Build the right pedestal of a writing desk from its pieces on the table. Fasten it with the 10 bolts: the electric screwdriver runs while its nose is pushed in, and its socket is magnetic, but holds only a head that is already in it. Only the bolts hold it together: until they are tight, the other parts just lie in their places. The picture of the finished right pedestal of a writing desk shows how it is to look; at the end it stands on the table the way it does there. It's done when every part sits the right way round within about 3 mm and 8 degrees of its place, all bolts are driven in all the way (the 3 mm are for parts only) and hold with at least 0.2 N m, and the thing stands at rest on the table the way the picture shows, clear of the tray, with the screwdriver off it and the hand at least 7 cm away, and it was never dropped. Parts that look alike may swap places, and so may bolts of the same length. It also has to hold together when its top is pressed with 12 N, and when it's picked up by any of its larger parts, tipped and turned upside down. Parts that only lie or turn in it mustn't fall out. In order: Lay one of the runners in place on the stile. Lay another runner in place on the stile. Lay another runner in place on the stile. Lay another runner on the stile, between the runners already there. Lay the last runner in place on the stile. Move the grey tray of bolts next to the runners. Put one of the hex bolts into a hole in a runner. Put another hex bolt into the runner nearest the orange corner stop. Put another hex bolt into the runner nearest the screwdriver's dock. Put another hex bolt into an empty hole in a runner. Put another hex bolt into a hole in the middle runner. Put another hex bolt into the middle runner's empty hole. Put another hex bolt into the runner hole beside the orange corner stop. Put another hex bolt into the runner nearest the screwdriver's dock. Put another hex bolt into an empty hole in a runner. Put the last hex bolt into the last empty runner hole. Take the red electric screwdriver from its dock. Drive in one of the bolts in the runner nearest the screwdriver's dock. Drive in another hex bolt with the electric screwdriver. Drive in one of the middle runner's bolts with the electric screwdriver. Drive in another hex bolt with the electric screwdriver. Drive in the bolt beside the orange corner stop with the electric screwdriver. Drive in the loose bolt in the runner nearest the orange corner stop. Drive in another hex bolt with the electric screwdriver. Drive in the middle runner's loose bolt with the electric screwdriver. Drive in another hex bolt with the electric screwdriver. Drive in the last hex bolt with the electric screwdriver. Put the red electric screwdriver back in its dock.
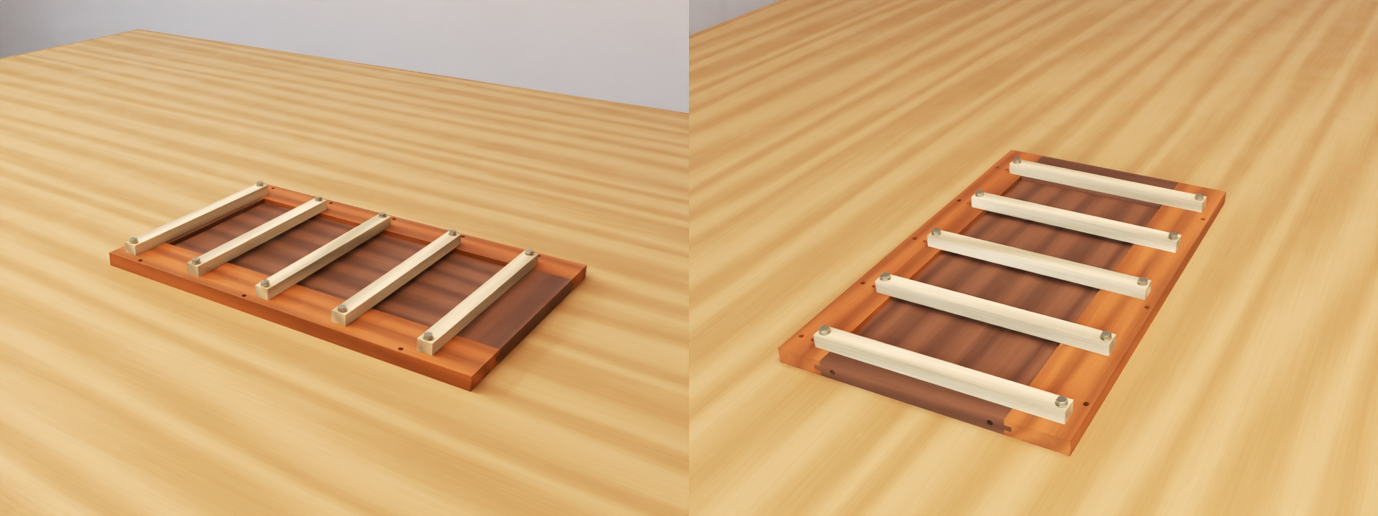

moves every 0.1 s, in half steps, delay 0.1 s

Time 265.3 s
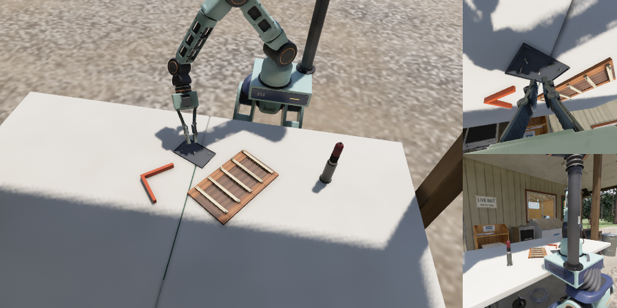C548 R474743487515579440597500525013e512615533

R480524524506516502500
R492526510
R497524503
R498518499
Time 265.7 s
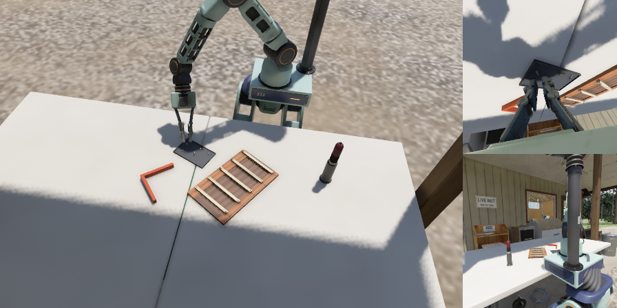C548 R470748491508581441599501515013e510616534

R501510498
R500504500
hold
hold
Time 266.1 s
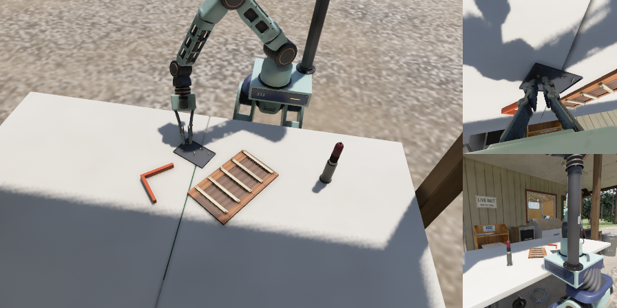C548 R470750491508581441599501515012e508618533

hold
hold
hold
hold
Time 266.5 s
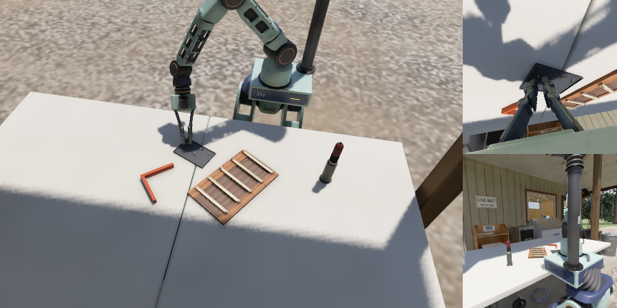C548 R470750491508581441599501515012e508618533

hold
hold
hold
hold
